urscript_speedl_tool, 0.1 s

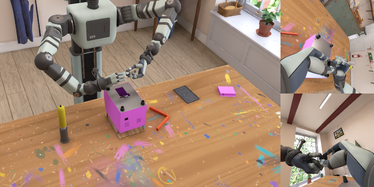R -6 924 1290, 88 0 47, 33 -71 -62, 7, tips 13 25 105, 13 51 106, 6 36 56, -8 35 50. L 6 926 1297, -88 0 -47, -33 -71 62, 7, tips 12 -24 105, 13 -52 106, 6 -36 62, -9 -34 56. Base. Camera 1218, 4 63 78, 100 -7 0

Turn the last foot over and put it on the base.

speedl(in_tool([0.000, 0.000, 0.000, 0.00, 0.00, 0.00]), a=5) # right
rq_move(255) # right
set_thumb([0.000, 0.000, 0.000]) # right
set_index([0.000, 0.000, 0.000]) # right
set_middle([0.000, 0.000, 0.000]) # right
set_ring([0.000, 0.000, 0.000]) # right
speedl(in_tool([0.000, 0.000, 0.000, 0.00, 0.00, 0.00]), a=5) # left
rq_move(255) # left
set_thumb([0.000, -0.017, -0.001]) # left
set_index([0.000, 0.000, 0.000]) # left
set_middle([0.000, 0.000, -0.020]) # left
set_ring([0.000, 0.000, -0.020]) # left
set_base([0.000, 0.000, 0.00])
